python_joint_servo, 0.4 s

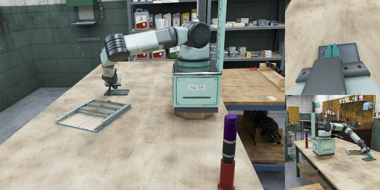R joints -27 92 -56 98 26 10 78, 469 -319 799, 7 -81 -58, -100 -9 0, 6. Camera 80 1213 1284, 13 -93 -33, -99 -12 -5
arm.servo_j([-0.472, 1.600, -0.982, 1.703, 0.451, 0.172, 1.359])
arm.gripper.move(0.006)

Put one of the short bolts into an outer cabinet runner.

arm.servo_j([-0.175, 1.113, -0.648, 1.823, 0.238, 0.097, 1.010])
